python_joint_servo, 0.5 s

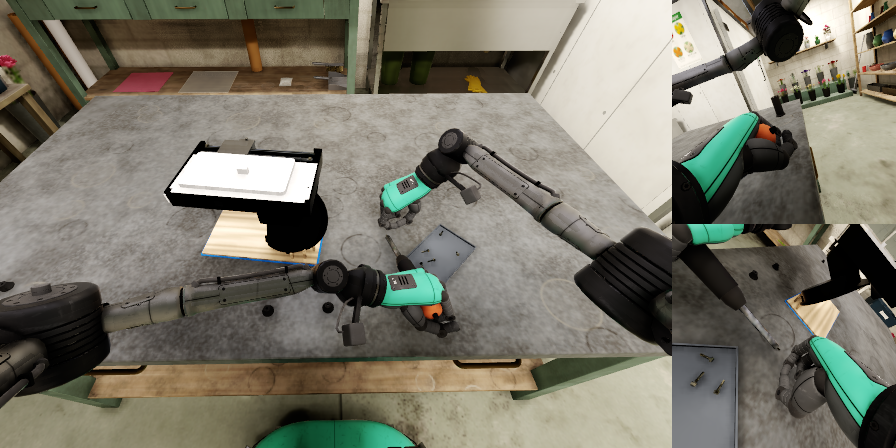R joints 62 28 -56 57 91 -79 -83, 556 -148 16, 1 -4 -100, -17 98 -4, 0, tips 17 41 106, 20 51 108, 7 44 65, -10 42 57, -21 41 52. L joints 54 24 -86 97 110 -22 -43, 310 -188 49, -28 -56 -78, -23 83 -51, 0, tips 36 -65 102, 20 -36 70, 6 -35 70, -9 -31 65, -21 -32 60. Torso joints 244. Base. Camera 137 -2 531, 64 -1 -77, -1 -100 0
right.servo_j([1.081, 0.490, -0.985, 1.002, 1.591, -1.383, -1.453])
right.gripper.move(0.000)
right.move_thumb(0.017, 0.041, 0.106)
right.move_index(0.020, 0.051, 0.108)
right.move_middle(0.007, 0.044, 0.065)
right.move_ring(-0.010, 0.042, 0.057)
right.move_little(-0.021, 0.041, 0.052)
left.servo_j([0.939, 0.420, -1.504, 1.698, 1.913, -0.383, -0.752])
left.gripper.move(0.000)
left.move_thumb(0.036, -0.065, 0.102)
left.move_index(0.020, -0.036, 0.070)
left.move_middle(0.006, -0.035, 0.070)
left.move_ring(-0.009, -0.031, 0.065)
left.move_little(-0.021, -0.032, 0.060)
torso.move(0.244)
base.move(0.000, 0.000, 0.000)

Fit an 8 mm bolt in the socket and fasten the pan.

right.servo_j([1.081, 0.492, -0.984, 1.006, 1.591, -1.384, -1.450])
right.move_thumb(0.018, 0.045, 0.104)
right.move_index(0.020, 0.048, 0.105)
right.move_ring(-0.011, 0.042, 0.057)
right.move_little(-0.021, 0.041, 0.053)
left.servo_j([1.090, 0.630, -1.527, 2.005, 1.868, -0.257, -0.425])
left.move_thumb(0.034, -0.069, 0.100)
left.move_index(0.022, -0.045, 0.054)
left.move_middle(0.005, -0.042, 0.057)
left.move_ring(-0.010, -0.043, 0.054)
left.move_little(-0.021, -0.040, 0.050)
